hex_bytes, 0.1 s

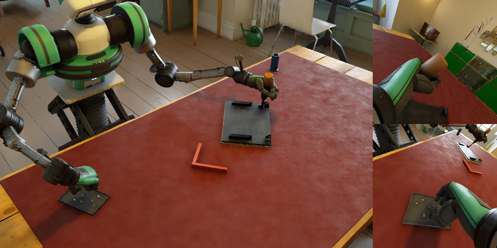R -348 920 924, -18 97 14, 66 1 75, 3, tips 18 33 106, 18 60 108, 6 43 74, -10 41 66, -21 39 60. L 349 808 1339, 25 29 -92, -97 13 -22, 0, tips 14 -44 122, 23 -45 124, 5 -46 123, -9 -34 67, -21 -35 66. Base. Camera 1720, 0 58 82, 100 0 0

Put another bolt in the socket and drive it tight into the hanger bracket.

800800800800800800F8480080080080080080080080080080080080080080080080F80C8137FD7DD819FFF800800800800800800800800800800800800800800800800800800
